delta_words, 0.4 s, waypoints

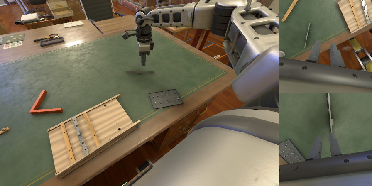R 20 368 525, 0 100 0, -6 0 100, 20. L -404 203 72, 1 100 0, 98 -1 -19, 25. Base. Head -34 50. Camera 458, 0 77 64, 100 0 0

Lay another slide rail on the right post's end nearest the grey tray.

R right 11 down 26 away 17 cw 6 L right 0 close 1 B500500500
